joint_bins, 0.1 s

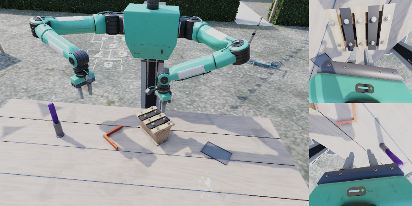R joints 96 62 -105 117 -91 81 3, 504 -310 1016, 0 1 -100, 78 -62 -1, 42. L joints 93 31 -114 117 -99 69 -158, 467 97 932, 0 0 -100, -91 -42 0, 22. Torso joints 709. Base. Camera 1412 95 1659, -81 -4 -59, -7 100 4

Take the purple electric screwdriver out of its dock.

135 133 122 122 131 128 127 100 132 139 129 133 132 131 142 53 125 128 128 128
